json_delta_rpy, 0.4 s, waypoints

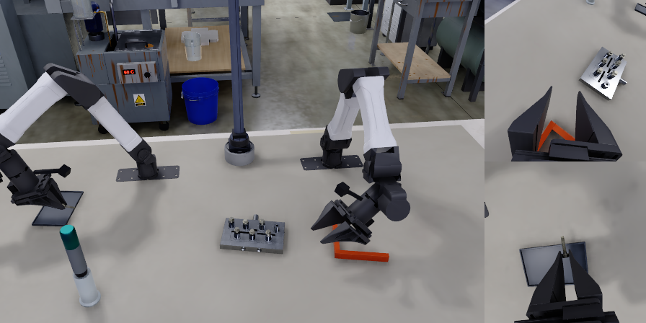R 246 -515 48, -3 30 -95, 100 -7 -5, 14. L 467 160 91, 21 -74 -64, -96 -27 -1, 45. Camera 1211 -80 847, -81 6 -58, 8 100 -1

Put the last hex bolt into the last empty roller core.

{"right": {"position": {"x": 73.6, "y": 88.9, "z": 21.7}, "rotation": {"roll": -13.0, "pitch": 10.4, "yaw": 19.5}, "grip": 0.14}, "left": {"position": {"x": 0.0, "y": 0.2, "z": -0.2}}}
